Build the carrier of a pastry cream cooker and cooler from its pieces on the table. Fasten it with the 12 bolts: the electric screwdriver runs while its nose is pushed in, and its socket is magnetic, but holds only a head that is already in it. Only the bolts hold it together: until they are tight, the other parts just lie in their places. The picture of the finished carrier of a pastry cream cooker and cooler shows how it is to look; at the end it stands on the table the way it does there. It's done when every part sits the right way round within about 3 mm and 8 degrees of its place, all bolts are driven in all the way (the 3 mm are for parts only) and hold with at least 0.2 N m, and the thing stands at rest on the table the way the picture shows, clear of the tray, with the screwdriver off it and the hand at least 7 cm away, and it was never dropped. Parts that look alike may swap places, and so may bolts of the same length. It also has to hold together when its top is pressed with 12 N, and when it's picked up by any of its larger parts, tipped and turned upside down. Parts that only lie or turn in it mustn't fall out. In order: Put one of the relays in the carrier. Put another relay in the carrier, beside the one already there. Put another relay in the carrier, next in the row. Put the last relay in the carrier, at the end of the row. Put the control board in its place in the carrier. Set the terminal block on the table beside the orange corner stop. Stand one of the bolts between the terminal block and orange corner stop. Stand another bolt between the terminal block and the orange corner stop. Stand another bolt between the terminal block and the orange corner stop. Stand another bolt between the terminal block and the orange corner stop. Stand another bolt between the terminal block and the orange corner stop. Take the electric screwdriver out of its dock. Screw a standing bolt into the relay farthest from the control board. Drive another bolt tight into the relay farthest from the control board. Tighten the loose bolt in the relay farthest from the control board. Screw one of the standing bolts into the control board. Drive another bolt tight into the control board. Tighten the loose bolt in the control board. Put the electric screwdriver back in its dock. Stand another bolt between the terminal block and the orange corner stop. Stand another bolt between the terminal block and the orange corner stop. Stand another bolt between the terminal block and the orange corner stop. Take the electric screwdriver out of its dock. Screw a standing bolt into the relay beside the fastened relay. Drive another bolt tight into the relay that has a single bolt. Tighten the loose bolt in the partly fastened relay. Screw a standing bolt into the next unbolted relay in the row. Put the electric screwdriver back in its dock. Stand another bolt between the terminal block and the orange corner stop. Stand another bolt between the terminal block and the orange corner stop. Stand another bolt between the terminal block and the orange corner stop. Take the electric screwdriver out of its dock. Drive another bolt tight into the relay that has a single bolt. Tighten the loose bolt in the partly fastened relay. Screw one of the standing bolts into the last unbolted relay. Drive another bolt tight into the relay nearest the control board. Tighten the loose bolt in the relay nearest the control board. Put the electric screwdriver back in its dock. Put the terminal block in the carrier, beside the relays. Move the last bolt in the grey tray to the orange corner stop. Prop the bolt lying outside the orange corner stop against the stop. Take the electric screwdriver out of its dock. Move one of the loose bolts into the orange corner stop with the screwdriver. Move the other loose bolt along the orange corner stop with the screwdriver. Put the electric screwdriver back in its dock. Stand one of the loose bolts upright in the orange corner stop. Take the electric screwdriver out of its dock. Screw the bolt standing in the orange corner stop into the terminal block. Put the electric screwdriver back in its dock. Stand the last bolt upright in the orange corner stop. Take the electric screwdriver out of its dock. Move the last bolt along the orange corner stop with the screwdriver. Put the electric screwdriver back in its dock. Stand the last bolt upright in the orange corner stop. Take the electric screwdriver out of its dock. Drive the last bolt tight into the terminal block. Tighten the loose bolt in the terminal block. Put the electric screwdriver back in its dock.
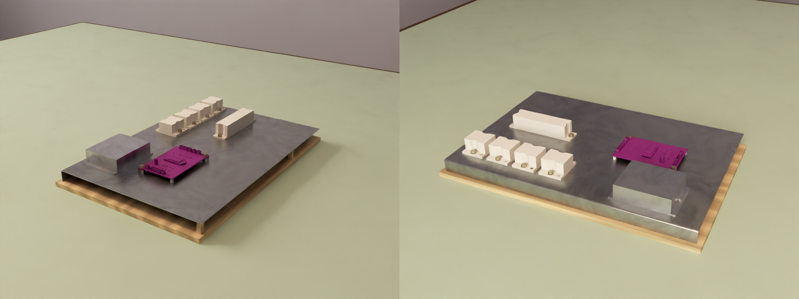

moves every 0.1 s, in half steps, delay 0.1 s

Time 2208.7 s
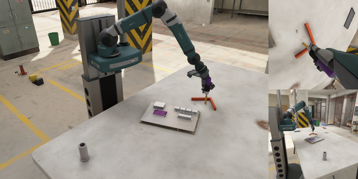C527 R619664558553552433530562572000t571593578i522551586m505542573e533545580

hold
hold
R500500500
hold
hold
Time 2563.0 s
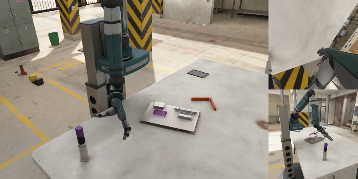C527 R464649453439537430576551460096t515464606i521630607m504630608e477525517

R403514523500506523500
R415514521500506521500
R436512517500504516500
R459506511501502510500
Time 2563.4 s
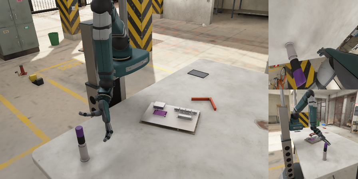C527 R444652458431525432565563457096t515464606i521630607m504630608e464530514

R481502505
R492500502
hold
R498500499500500500500
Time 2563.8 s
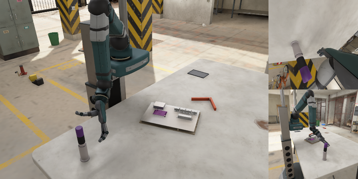C527 R441652459430524433563564457096t515464606i521630607m504630608e463530513

hold
hold
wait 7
R493502496500502500500
R477506484500504500500
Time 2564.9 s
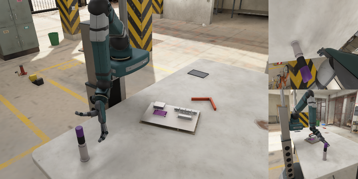C527 R441652458430524433563564457096t515464606i521630607m504630608e463531513

R461512471500508500500
R451516466500510500500
R451518466500510500500
R456514468500508500500
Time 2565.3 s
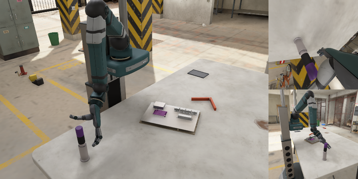C527 R433655453427524436561564454096t515464606i521630607m504630608e459533512

R465508477500506500500
R475506484500504500500
R480504489500504500500
R483504490
